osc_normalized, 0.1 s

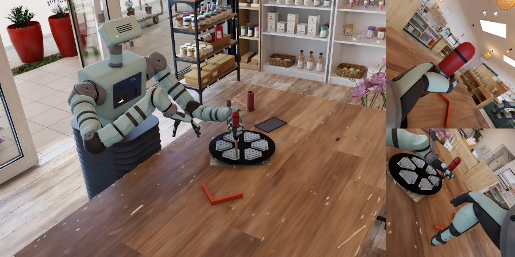R 541 -100 217, 1 0 -100, 82 57 1, 81, tips 13 -11 103, 18 87 105, 3 89 105. L 651 41 186, -8 -99 7, -99 9 8, 0, tips 29 -53 87, 17 -30 59, 5 -30 57. Base. Camera 1442 -1170 1007, -55 68 -48, 80 60 -7

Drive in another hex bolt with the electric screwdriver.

[0.000, 0.000, 0.000, 0.000, 0.000, 0.000, -1.00, 0.000, 0.000, 0.000, 0.000, 0.000, 0.000, 0.000, 0.000, 0.000, 0.000, 0.000, 0.000, 0.000, 0.000, 0.000, 1.00, 0.000, 0.000, 0.000, 0.000, 0.000, 0.000, 0.000, 0.000, 0.000, 0.000, 0.000, 0.000]
